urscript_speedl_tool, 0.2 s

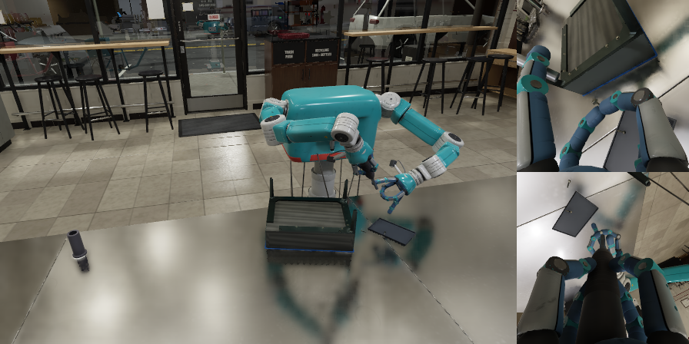R 351 503 1019, 49 79 36, 60 -61 52, 25, tips 0 -19 122, 18 0 122, 0 19 122, -19 0 122. L 445 661 1082, -86 50 -13, -16 0 99, 0, tips 0 5 111, 76 0 122, 0 -6 111, -83 0 119. Base. Camera 793, -1 45 89, 100 3 0

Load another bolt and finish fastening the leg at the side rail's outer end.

speedl(in_tool([-0.002, 0.002, 0.008, -0.01, -0.02, -0.07]), a=5) # right
rq_move(234) # right
set_thumb([0.000, 0.000, 0.000]) # right
set_index([0.000, 0.000, 0.000]) # right
set_middle([0.000, 0.000, 0.000]) # right
set_ring([0.000, 0.000, 0.000]) # right
speedl(in_tool([0.000, 0.000, 0.000, 0.00, 0.00, 0.00]), a=5) # left
rq_move(255) # left
set_thumb([0.000, 0.000, 0.000]) # left
set_index([0.000, 0.000, 0.000]) # left
set_middle([0.000, 0.000, 0.000]) # left
set_ring([0.000, 0.000, 0.000]) # left
set_base([0.000, 0.000, 0.00])
